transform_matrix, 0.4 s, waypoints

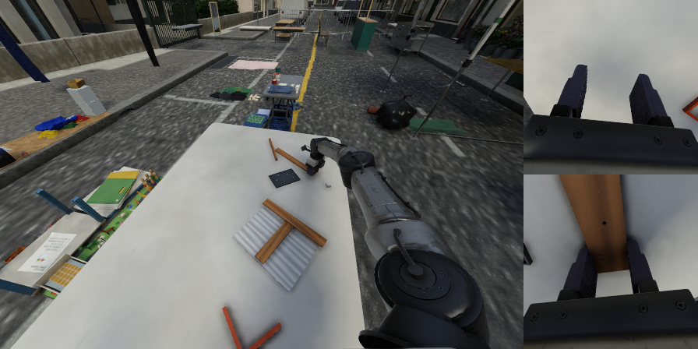R 350 -818 16, -1 1 -100, -27 -96 0, 37. L 432 329 264, 27 1 -96, 0 -100 0, 52. Base. Head -57 45. Camera 204 -68 694, 39 -59 -71, -84 -54 0
right matrix: 0.962 -0.274 -0.010 0.350 -0.274 -0.962 0.006 -0.818 -0.011 -0.003 -1.000 0.016; gripper: 0.037
left matrix: 0.964 0.003 0.266 0.432 0.001 -1.000 0.005 0.329 0.266 -0.005 -0.964 0.264; gripper: 0.052
base: 0.000 0.000 0.000
head: -0.995 0.784

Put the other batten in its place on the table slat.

right matrix: 0.962 -0.273 -0.009 0.349 -0.273 -0.962 0.006 -0.820 -0.010 -0.003 -1.000 0.018; gripper: 0.028
left matrix: 0.958 0.003 0.287 0.432 0.002 -1.000 0.004 0.329 0.287 -0.003 -0.958 0.270
head: -0.994 0.785
